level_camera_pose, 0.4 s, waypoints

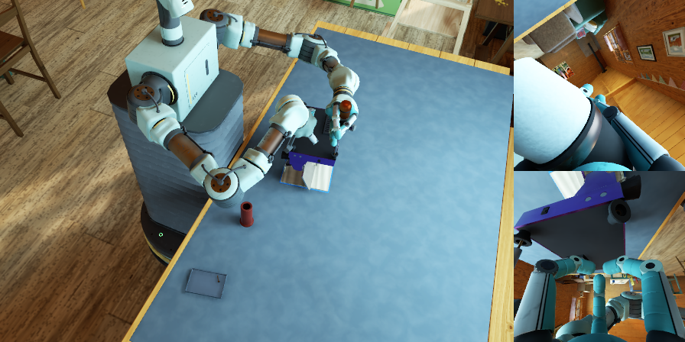R 173 1035 978, 29 82 50, -54 -28 79, 14, tips 0 -15 132, 13 7 133, -13 7 132. L 242 906 830, -18 2 -98, 98 -1 -18, 17, tips 0 -20 139, 13 -13 156, -10 -4 152. Base. Camera 2034, 1 79 61, 100 -1 0
R543759495529582550446472579014t500500500i500500500m500500500 L561727458482502402598499482017t500500500i500500500m500500500 B500500500

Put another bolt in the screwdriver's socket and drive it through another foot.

Rt500501500 L561727458482501402598499482026t511486489i499508499m494505501
